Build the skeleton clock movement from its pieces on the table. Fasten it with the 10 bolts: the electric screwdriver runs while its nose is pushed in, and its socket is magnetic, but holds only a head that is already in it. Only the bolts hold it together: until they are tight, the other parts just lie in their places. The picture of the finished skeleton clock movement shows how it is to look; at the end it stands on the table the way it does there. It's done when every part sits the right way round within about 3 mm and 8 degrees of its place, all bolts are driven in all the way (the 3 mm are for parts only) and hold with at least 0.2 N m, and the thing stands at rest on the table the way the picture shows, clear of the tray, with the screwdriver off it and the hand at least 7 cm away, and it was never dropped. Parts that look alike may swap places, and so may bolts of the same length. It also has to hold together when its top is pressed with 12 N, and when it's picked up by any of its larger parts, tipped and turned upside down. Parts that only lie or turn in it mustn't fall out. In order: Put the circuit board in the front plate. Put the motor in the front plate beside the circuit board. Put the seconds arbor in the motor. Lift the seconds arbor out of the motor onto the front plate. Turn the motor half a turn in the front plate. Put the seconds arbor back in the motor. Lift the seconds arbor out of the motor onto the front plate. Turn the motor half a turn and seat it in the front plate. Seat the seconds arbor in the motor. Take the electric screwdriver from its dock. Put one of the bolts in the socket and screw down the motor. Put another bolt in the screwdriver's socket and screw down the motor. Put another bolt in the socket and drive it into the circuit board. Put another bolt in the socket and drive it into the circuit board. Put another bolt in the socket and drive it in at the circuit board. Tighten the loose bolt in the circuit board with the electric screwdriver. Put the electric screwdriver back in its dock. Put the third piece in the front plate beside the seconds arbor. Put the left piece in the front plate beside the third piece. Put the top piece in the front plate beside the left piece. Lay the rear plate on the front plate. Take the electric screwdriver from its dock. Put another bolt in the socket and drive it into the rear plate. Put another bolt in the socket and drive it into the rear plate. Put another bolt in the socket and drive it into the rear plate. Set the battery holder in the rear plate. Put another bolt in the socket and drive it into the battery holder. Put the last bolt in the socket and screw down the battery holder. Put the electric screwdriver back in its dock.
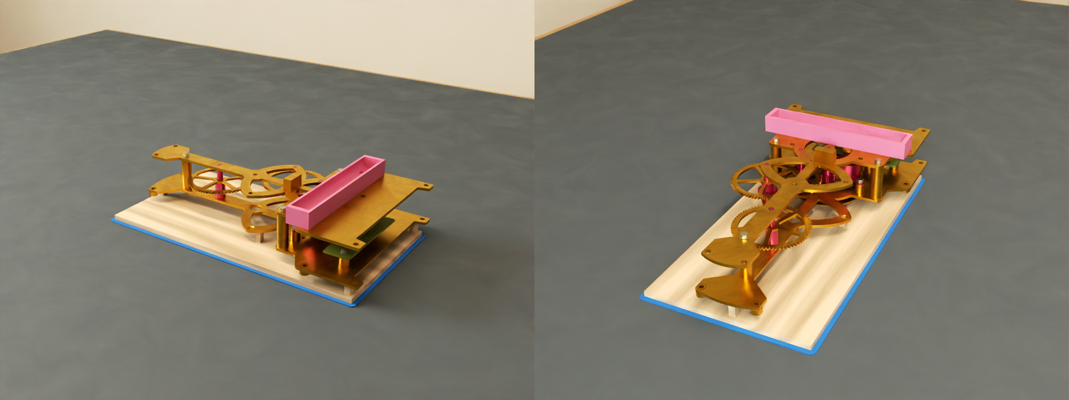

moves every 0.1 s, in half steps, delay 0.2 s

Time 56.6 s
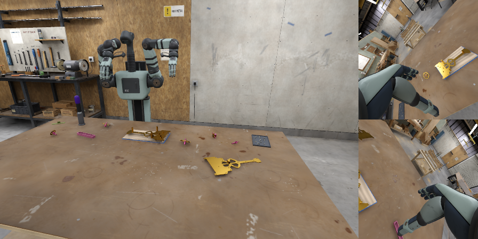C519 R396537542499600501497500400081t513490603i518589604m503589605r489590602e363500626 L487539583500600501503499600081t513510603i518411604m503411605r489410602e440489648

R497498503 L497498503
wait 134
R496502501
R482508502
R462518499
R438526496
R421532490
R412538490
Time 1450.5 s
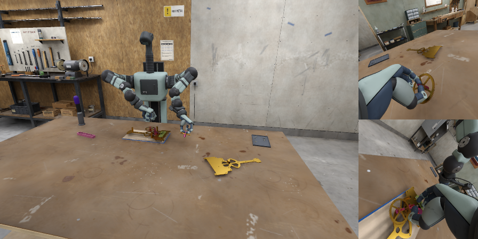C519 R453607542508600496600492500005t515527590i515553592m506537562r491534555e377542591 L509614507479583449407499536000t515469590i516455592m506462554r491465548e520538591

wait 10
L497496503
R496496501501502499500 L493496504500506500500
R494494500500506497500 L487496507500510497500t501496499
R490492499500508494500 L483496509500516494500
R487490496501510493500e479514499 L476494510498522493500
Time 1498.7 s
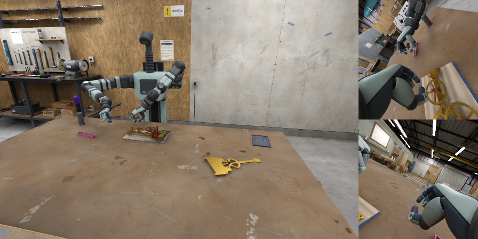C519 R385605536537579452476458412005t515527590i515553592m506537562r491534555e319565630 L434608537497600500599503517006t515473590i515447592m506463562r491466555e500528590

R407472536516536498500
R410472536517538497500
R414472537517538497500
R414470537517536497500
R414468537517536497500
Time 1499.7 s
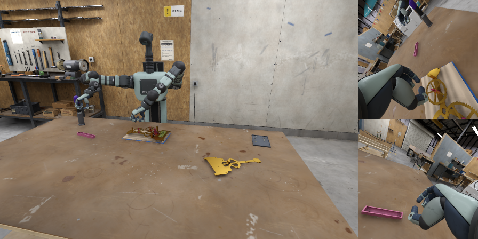C519 R336590556513591460422484440005t515527590i515553592m506537562r491534555e315551644 L434608537497600500599503517006t515473590i515447592m506463562r491466555e500528590

R430476524513530498500e513438512
R420470531514534497500e516432515
R413468536514536497500e520434514
R407468539516536498500e524438509
R406468537517536497500e527444498
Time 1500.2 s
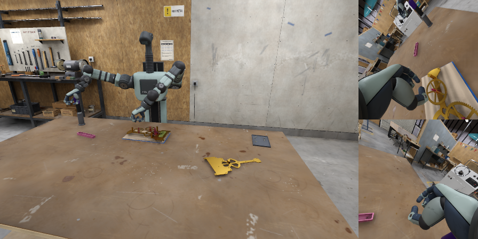C519 R313584565505595469406494466005t515527590i515553592m506537562r491534555e318535648 L434607537497600500599503517006t515473590i515447592m506463562r491466555e500528589

R407468536515536495500e531448488
R410470536516538498500e539444477
R414472534516536498500e546444464
R414472534516536498500e551452447
R412470534516538498500e554468430
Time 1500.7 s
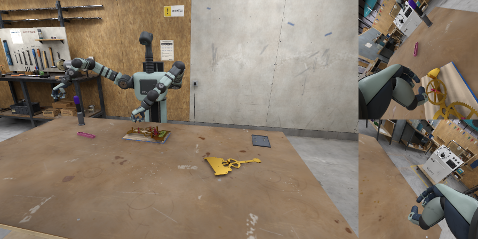C519 R290577574500598481400500496005t515527590i515553592m506537562r491534555e327521645 L434607537497600500599503517006t515473590i515447592m506463562r491466555e500528590

R413470536514536497500e551490413
R414472537514534497500e543520400
R424474535513530498500e532546400
R440478528508524500500
R454482522506518500500e502578435
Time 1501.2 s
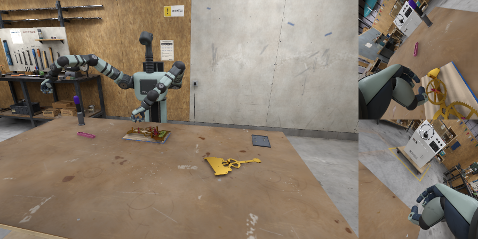C519 R267570584501600495404502529005t515527590i515553592m506537562r491534555e339521623 L434607537497600500599503517006t515473590i515447592m506463562r491466555e500528590

R465488516503512500500
R483490512503508500500
hold
L503498503
hold
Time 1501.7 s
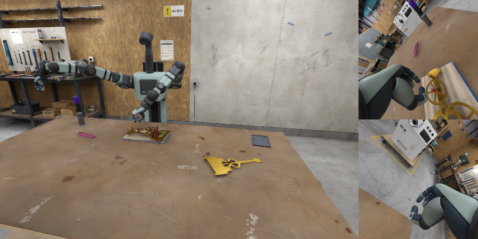C519 R257567588501600500409501541005t515527590i515553592m506537562r491534555e338534614 L434607537497600500599503517006t515473590i515447592m506463562r491466555e500528590

hold
hold
hold
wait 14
B500503500
B501508500
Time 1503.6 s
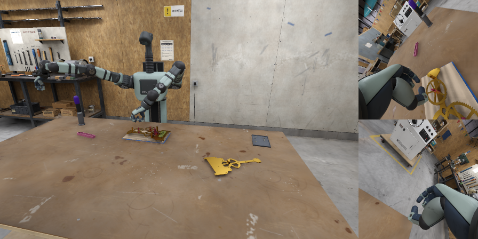C519 R257567588501600500409501541005t515527590i515553592m506537562r491534555e338534614 L434607537497600500599503517006t515473590i515447592m506463562r491466555e500528590

B501515500
B502522500
B502528500
B503533500
B503539500
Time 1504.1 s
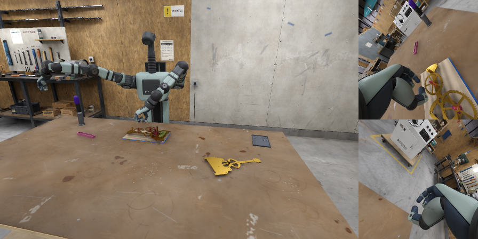C519 R268566586501600500409501541005t515527590i515553592m506537562r491534555e347533612 L445607535497600500599503517006t515473590i515447592m506463562r491466555e509528588

B503545500
B504550501
B504554501
B504558500
B505562500
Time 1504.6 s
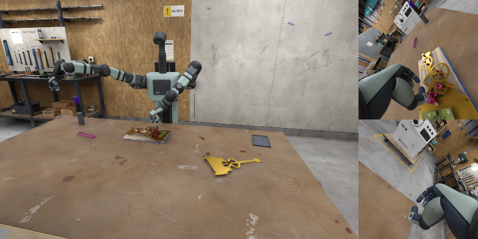C519 R294566582501600500409501541005t515527590i515553592m506537562r491534555e372533608 L471608531497600500599503517006t515473590i515447592m506463562r491466555e534528585

B505565500
B505568501
B505570501
B506573500
B506573500
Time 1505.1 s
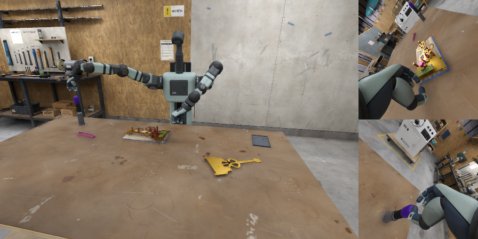C519 R326567577501600500409501541005t515527590i515553592m506537562r491534555e407534603 L503607527497600500598503517006t515473590i515447592m506463562r491466555e569528580

B506573501
B506573501
B506573500
B505571500
B505569500
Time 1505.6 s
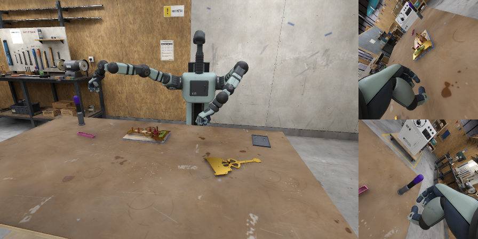C519 R370567571501600500409501541005t515527590i515553592m506537562r491534555e447534597 L547608520497600500598503517006t515473590i515447592m506463562r491466555e609528574

B505566500
B505564500
B505561501
B504557501
B504553500
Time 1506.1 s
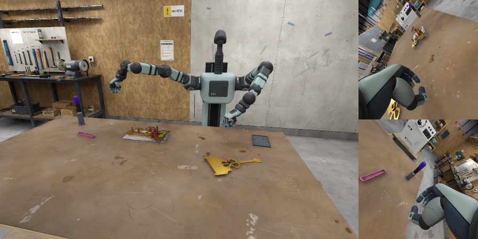C519 R401567566501600500409501541005t515527590i515553592m506537562r491534555e482534592 L579607516497600500598503517006t515473590i515447592m506463562r491466555e644528569

B504548500
B503542500
B503536500
B503531500
B502525500
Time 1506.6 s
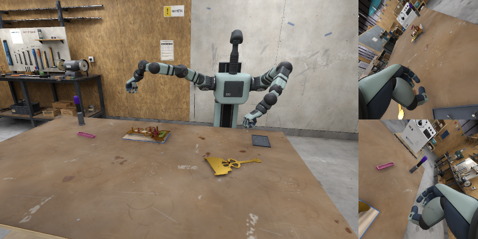C519 R426566562501600500409501541005t515527590i515553592m506537562r491534555e507534589 L604607512497600500598503517006t515473590i515447592m506463562r491466555e669528565

B501519500
B501512500
B500506500
B500501504
B500499512
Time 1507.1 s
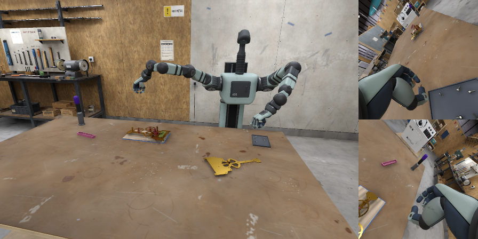C519 R435566561501600500409501541005t515527590i515553592m506537562r491534555e516534587 L613607511496600500598503517006t515473590i515447592m506463562r491466555e678528564

B500500523
B500500534
B500500544
B500500553
B500500561
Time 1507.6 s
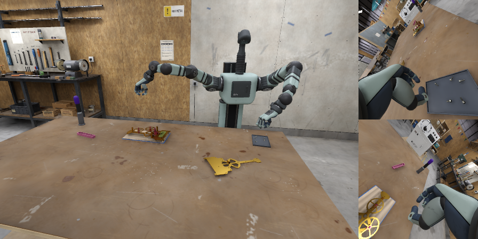C519 R445566543501600500405501531005t515527590i515553592m506537562r491534555e523534577 L626607511497600500596503527006t515473590i515447592m506463562r491466555e686528570

B500500568
B500500573
B500500576
B500500579
B500500580
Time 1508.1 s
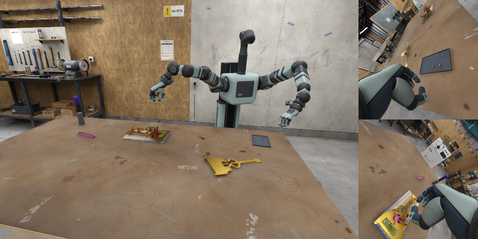C519 R477567503501600501400501506005t515527590i515553592m506537562r491534555e544534555 L661607518497600499586503551006t515473590i515447592m506463562r491466555e704528591

B500500578
B500500575
B500500571
B500500565
B500500559
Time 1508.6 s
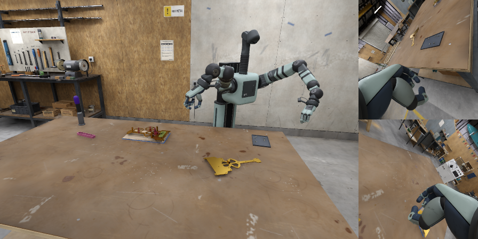C519 R526567469501600501403501477005t515527590i515553592m506537562r491534555e574534538 L697607536497600498568503573006t515473590i515447592m506463562r491466555e717528618

B500500551
B500500541
B500500531
B500500521
B500500510
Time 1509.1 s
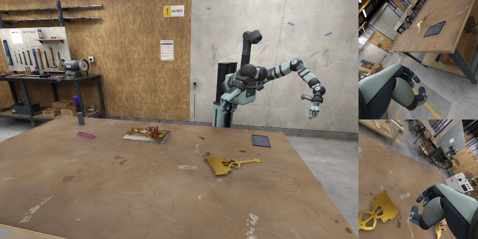C519 R559567455500600501408501460005t515527590i515553592m506537562r491534555e595534532 L716607552498600498554503584006t515473590i515447592m506463562r491466555e722528636

hold
hold
hold
hold
hold
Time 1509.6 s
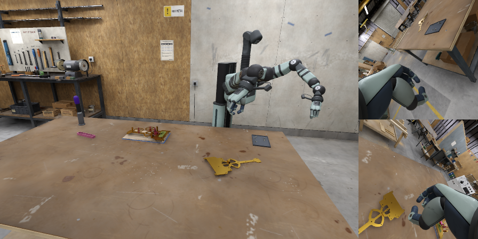C519 R562567454501600501409501459005t515527590i515553592m506537562r491534555e597534532 L718607553498600498553503585006t515473590i515447592m506463562r491466555e722528638

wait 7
R504512504
R511532503
R517554500500498500500
R523570497499496501500
R523570500
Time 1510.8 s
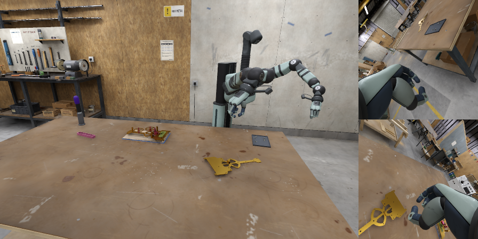C519 R565573454501600501409501458005t515527590i515553592m506537562r491534555e597534532 L718607553498600498553503585006t515473590i515447592m506463562r491466555e722528638

R521558501500498500500
R516544501
R511534500
R507520501
hold
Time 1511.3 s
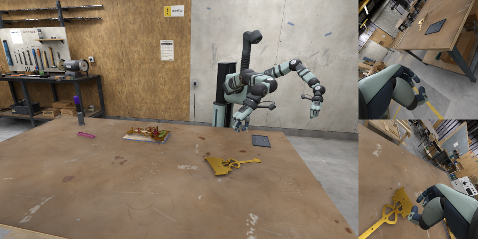C519 R570588452500600501410500457005t515527590i515553592m506537562r491534555e597536531 L718607553498600498553503585006t515473590i515447592m506463562r491466555e722528638

R500498506
hold
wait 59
Rt499497503i499503504
Rt500489511i498513511
Rt499475514i498527512
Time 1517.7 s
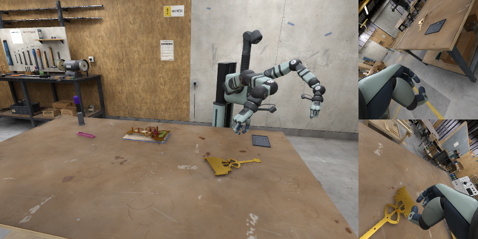C519 R570589452500600501410500457007t515526591i515554593m506537562r491534555e597537531 L718607553498600498553503585006t515473590i515447592m506463562r491466555e722528638

Rt500472510i499530506
Rt499476503i500519501
Rt498486499i500510499
Rt498493498
Rt499497499
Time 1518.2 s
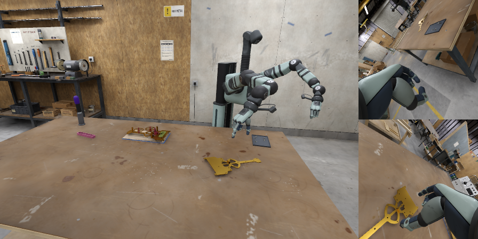C519 R570589452500600501410500457055t514494604i512586604m506537562r491534555e597537531 L718607553498600498553503585006t515473590i515447592m506463562r491466555e722528638

hold
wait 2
R499500504t500506501i500498500
R493510507499502501500t500510501i500495501
R486524509499508501500t500512501i500493501
R477538506499514501500t500511500i500491501
